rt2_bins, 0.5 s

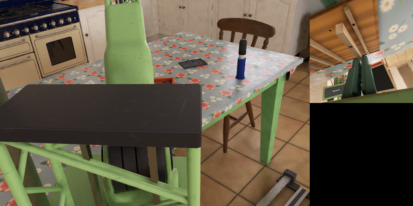R 642 82 59, -52 -35 -78, 48 -87 6, 4. Base. Camera -398 -136 633, 85 16 -50, 14 -99 -7

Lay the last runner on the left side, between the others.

0 107 140 103 130 147 139 254 128 128 128
